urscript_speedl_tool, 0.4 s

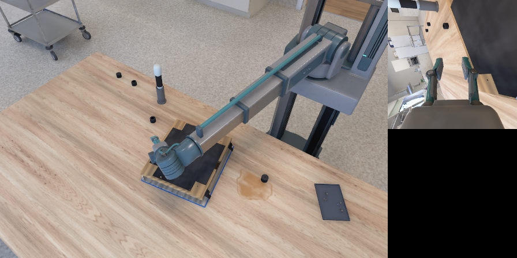R -160 905 698, -32 55 77, 26 84 -48, 42. Base. Camera 1032, -1 76 65, 100 2 0

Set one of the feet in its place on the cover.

speedl(in_tool([0.019, -0.058, 0.087, -0.29, 0.22, 1.00]), a=5)
rq_move(143)
set_base([0.000, 0.000, 0.000])
